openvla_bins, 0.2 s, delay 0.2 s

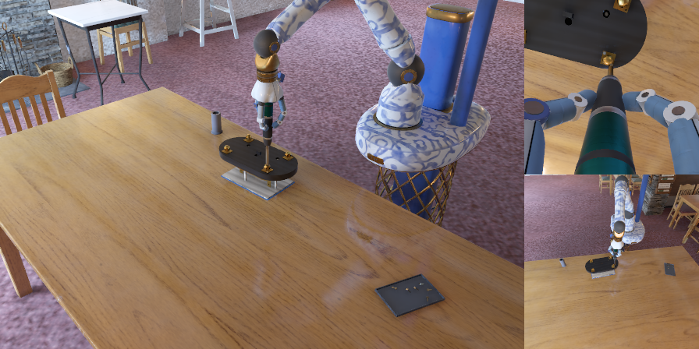R 17 -151 1446, 2 81 59, 55 49 -68, 22, tips 0 -24 146, 16 10 146, -12 7 146. Base. Camera 933, 0 -84 -54

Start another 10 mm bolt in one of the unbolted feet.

129 127 127 128 128 128 34 128 128 128 128 128 128 128 128 128 128 128 128
